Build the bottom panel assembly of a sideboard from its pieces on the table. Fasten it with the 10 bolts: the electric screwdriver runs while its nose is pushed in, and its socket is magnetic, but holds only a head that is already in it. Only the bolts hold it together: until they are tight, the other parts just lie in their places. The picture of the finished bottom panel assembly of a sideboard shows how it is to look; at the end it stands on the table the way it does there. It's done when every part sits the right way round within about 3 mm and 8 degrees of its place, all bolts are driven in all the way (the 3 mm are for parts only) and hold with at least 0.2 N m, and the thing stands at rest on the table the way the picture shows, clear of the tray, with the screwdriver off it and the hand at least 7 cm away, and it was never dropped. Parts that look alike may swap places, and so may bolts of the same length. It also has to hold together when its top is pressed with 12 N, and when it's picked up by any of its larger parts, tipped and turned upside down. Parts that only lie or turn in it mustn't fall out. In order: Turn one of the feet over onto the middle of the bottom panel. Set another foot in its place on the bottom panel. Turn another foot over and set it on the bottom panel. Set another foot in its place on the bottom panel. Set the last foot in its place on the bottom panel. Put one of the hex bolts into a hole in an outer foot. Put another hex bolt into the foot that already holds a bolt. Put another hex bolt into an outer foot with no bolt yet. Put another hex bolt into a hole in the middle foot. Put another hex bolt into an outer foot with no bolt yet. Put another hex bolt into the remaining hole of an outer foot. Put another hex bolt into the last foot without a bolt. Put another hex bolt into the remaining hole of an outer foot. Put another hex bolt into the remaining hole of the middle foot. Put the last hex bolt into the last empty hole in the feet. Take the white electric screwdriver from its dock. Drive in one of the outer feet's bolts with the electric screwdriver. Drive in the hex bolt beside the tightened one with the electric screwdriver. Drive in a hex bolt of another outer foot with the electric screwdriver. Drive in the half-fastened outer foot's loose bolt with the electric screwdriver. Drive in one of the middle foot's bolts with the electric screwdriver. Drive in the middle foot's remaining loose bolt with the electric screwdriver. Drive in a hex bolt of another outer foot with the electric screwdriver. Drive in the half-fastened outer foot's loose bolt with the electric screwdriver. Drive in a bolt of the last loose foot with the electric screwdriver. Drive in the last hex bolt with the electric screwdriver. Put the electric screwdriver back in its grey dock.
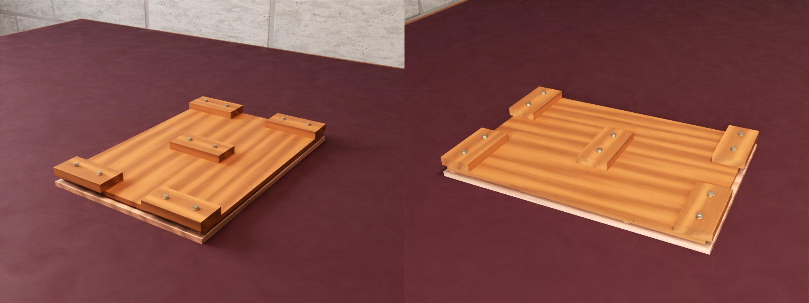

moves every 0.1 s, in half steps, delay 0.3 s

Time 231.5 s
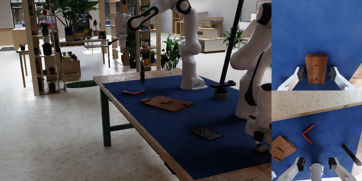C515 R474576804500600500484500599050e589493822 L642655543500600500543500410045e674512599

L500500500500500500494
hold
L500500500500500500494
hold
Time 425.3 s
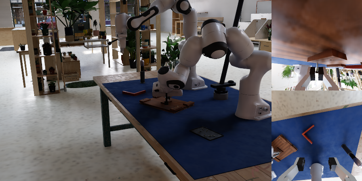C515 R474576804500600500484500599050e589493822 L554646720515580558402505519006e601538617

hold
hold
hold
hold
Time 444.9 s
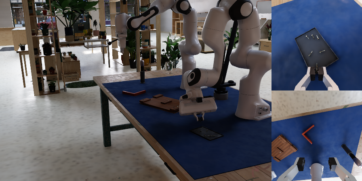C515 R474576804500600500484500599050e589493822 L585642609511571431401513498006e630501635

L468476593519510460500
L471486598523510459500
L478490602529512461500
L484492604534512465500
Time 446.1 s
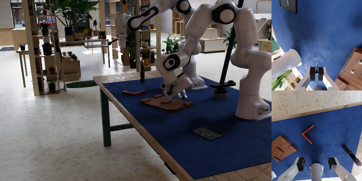C515 R474576804500600500484500599050e589493822 L574630669551581470441558557006e622504644

L524520577557518493500
L524528569554516496500
L522530557548514501500
L517526545539510502500
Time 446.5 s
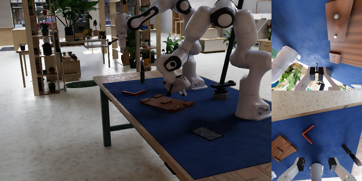C515 R474576804500600500484500599050e589493822 L577632688556583495457534583006e620506639

L511520531527508500500
L507514517516504501500
L502506507510502501500
L501502503504500501500
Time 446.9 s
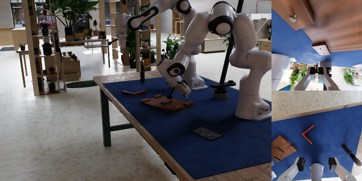C515 R474576804500600500484500599050e589493822 L581637700557581516466506594006e615513630

hold
hold
hold
hold
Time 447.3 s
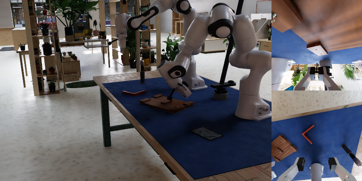C515 R474576804500600500484500599050e589493822 L582638701557580520467500595006e613516627

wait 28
L500502500
L498510499
L498518499
L498526499
L498530499
L499528497
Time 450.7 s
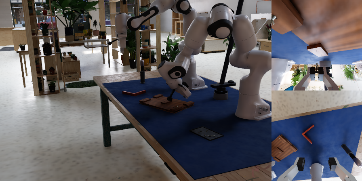C515 R474576804500600500484500599050e589493822 L582639701557580520467500594006e613516627

L501520498
L500514500
L499508502
L500504500
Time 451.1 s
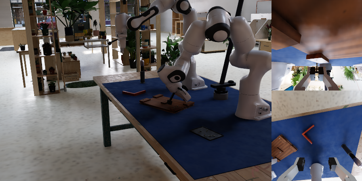C515 R474576804500600500484500599050e589493822 L582645701557580520467500594006e609520627

L500504500
hold
hold
hold
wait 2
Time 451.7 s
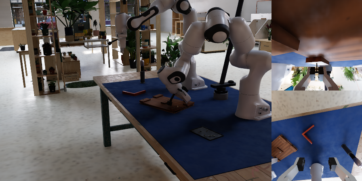C515 R474576804500600500484500599050e589493822 L581646701557580520467500594006e608521627

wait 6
L501502498
L501500498
L502500501
hold
hold
hold
L498500499
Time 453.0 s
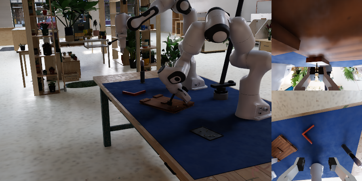C515 R474576804500600500484500599050e589493822 L582646701557580520467500594006e608521627

L496500499
hold
L499500497
L501500498
L503500499
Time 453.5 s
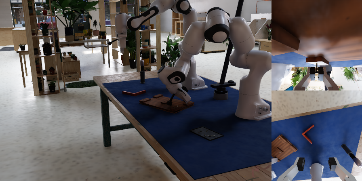C515 R474576804500600500484500599050e589493822 L581646701557580520467500594006e608521627

hold
hold
hold
L499502502
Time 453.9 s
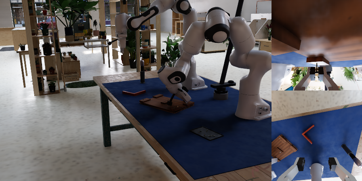C515 R474576804500600500484500599050e589493822 L582646701557580520467500594006e608521627

hold
L498504499
hold
hold
hold
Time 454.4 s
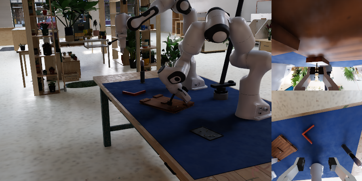C515 R474576804500600500484500599050e589493822 L582646701557580520467500594006e608521627

hold
hold
hold
hold
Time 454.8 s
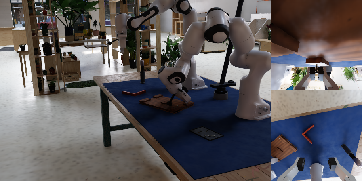C515 R474576804500600500484500599050e589493822 L582647701557580520467500594006e608521627

hold
hold
hold
hold
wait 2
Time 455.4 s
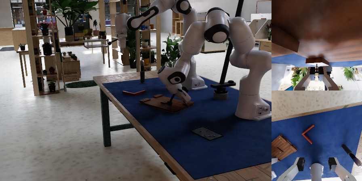C515 R474576804500600500484500599050e589493822 L582647701557580520467500594006e608521627

hold
hold
hold
hold
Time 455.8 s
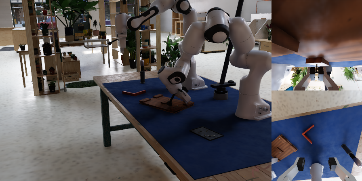C515 R474576804500600500484500599050e589493822 L582647701557580520467500594006e608521627

hold
hold
hold
hold
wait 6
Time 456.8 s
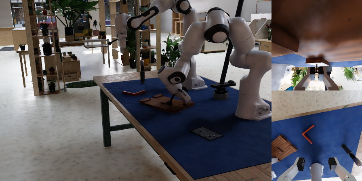C515 R474576804500600500484500599050e589493822 L582647701557580520467500594006e608521627

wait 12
L500500500500500500514
L500500500500500500506
hold
hold
hold
hold
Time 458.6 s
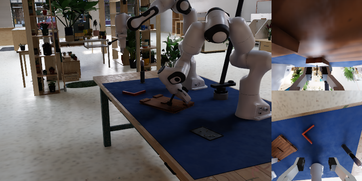C515 R474576804500600500484500599050e589493822 L582647701557580520467500594020e608521627

hold
L500498500
L501494498498500499500
L499486496496500501503
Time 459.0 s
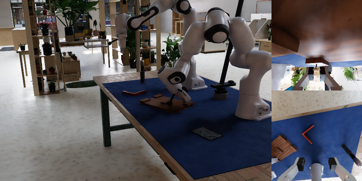C515 R474576804500600500484500599050e589493822 L582647701557580520467500594012e608521627

L497474491490498499497
L492460479480496498500
L488448465470494497500
L484440451459492497500
